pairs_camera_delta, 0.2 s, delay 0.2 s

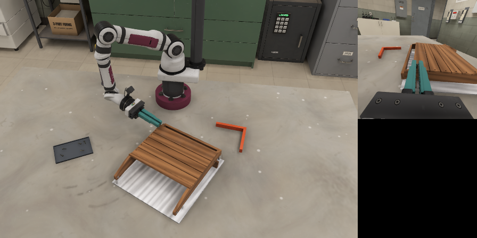R -85 16 1287, 82 50 -28, -56 57 -60, 6. Camera 997, 0 -72 -69

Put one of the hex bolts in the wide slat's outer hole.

position x=+0 y=+1 z=+1 grip=-6
